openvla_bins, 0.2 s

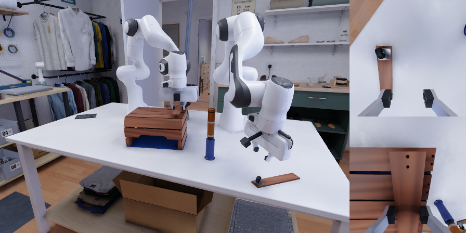R 19 -49 1111, 2 96 29, 99 3 -16, 37. L 332 139 794, -5 90 44, -36 -42 83, 50. Camera 468, -1 -96 -29

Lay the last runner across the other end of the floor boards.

128 128 128 128 128 128 85 153 151 123 113 139 126 158
